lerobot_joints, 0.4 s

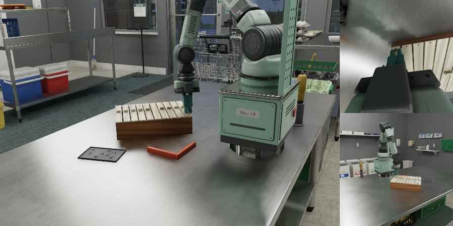R joints 26 43 26 136 -44 15 -93, 296 -17 99, -12 13 -98, 75 66 0, 6. Camera -332 1118 513, 51 -80 -31, -85 -53 -3
{"j1.pos": 25.9, "j2.pos": 42.9, "j3.pos": 25.9, "j4.pos": 136.4, "j5.pos": -43.6, "j6.pos": 15.2, "j7.pos": -93.0, "grip.pos": 7}

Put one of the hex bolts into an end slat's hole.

{"j1.pos": 25.5, "j2.pos": 43.1, "j3.pos": 25.4, "j4.pos": 136.5, "j5.pos": -43.9, "j6.pos": 14.7, "j7.pos": -92.8, "grip.pos": 0}
